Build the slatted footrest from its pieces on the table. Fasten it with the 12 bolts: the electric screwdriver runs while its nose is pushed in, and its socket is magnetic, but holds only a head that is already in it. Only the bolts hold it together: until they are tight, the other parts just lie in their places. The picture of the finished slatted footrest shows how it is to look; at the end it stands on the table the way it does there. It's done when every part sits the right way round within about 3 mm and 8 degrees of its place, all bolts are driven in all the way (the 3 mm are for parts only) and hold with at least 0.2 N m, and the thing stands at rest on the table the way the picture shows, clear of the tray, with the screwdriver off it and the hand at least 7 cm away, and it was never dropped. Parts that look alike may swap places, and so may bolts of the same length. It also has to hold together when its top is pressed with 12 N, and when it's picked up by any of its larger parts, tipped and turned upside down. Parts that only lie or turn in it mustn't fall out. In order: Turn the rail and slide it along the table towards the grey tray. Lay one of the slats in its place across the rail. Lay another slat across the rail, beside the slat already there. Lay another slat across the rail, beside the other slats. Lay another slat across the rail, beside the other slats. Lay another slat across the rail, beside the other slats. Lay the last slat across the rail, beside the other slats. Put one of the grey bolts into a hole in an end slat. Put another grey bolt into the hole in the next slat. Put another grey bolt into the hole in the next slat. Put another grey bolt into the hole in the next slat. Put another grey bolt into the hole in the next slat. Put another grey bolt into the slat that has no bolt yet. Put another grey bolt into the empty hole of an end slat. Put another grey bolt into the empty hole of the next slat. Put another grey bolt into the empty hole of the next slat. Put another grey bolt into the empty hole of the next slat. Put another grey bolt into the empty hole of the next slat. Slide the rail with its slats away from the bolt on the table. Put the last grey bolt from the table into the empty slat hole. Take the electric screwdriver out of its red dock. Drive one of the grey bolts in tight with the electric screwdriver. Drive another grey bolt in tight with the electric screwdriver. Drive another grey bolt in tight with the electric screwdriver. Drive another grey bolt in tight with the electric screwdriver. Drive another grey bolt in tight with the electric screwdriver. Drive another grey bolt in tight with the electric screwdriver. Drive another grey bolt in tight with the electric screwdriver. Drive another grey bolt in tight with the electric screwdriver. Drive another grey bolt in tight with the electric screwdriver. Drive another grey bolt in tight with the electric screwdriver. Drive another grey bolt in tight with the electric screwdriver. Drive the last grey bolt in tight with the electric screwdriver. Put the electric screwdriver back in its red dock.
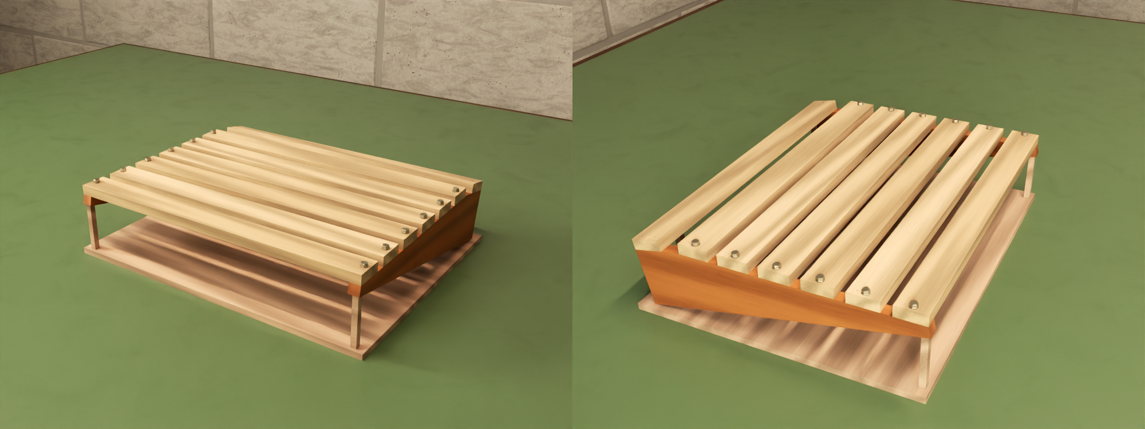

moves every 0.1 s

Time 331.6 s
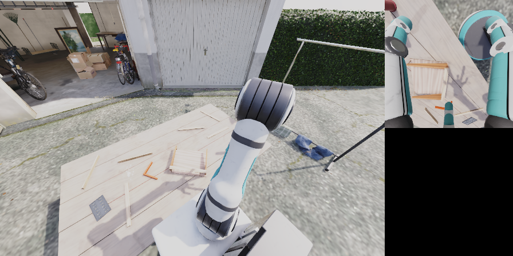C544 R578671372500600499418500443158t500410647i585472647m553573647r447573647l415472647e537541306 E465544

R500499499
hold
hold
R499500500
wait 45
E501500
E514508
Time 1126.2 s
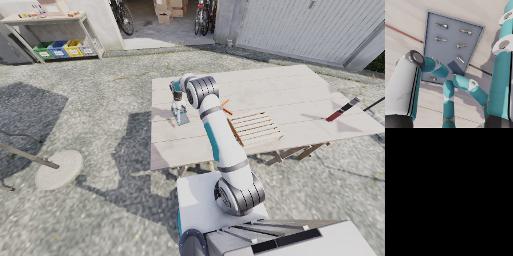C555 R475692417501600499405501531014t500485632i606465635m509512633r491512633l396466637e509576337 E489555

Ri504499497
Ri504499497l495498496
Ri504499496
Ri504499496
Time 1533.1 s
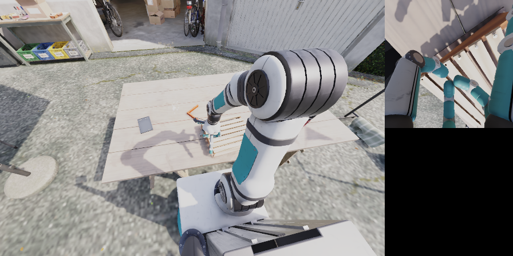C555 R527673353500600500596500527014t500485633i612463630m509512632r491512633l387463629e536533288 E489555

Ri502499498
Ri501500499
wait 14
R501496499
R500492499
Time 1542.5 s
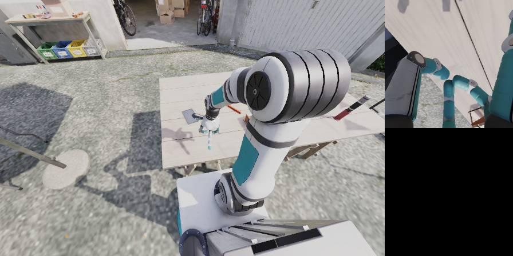C555 R525668357501600499596500527010t500488631i611464631m508511632r493511631l389464631e535532287 E489555

R486518536500497500500i494502505l506502505
R484522542500497501500t500497503i504498496m500501502r499501502l496498496
R483525545501497501500
R482525546501497501500t500497503l494498495
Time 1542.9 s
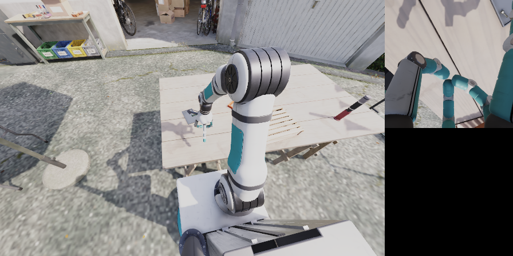C555 R517679376500600499595500532009t500487632i611464630m508510632r492510632l389464630e531540306 E489555

R481523545501497500500
R481522545501497500500
R482521541501497501500
R485518535501498501500
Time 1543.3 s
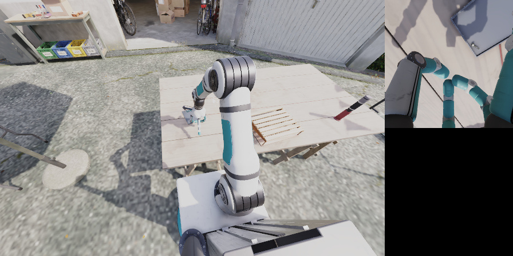C555 R509689394500600499593500536010t500487633i612463629m508510633r492510632l387463629e526552323 E489555

R488513527501498501500
R492509519
R496505510
hold
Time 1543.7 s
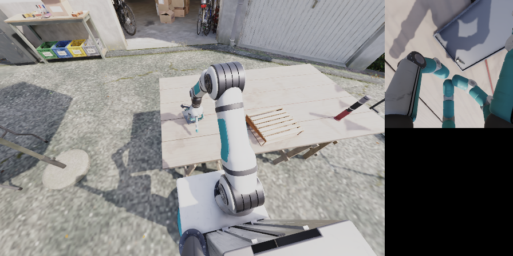C555 R506692401500600499593501537010t500487633i612463629m508510633r492510632l387463629e524559329 E489555

hold
hold
hold
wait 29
R501502501500494500500
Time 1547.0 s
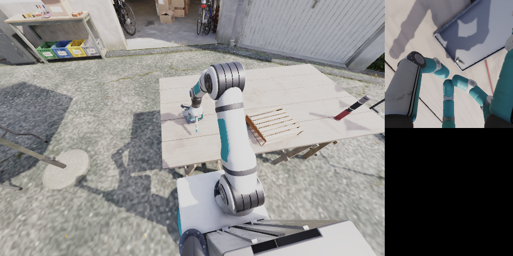C555 R506692401500600500593501537010t500487633i612463629m508510633r492510632l387463629e524559329 E489555

R501508504500483500500
R501515507500475500500
R500520508500471500500
R500519506500476500500
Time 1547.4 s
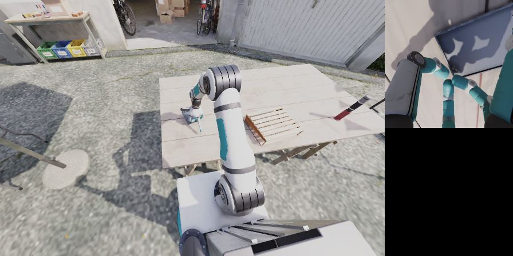C555 R506698404500600499576501565010t500487633i612463629m507510633r492510632l387463629e523564333 E489555

R501513503501487500500
R501505501501496500500
R501501499
hold
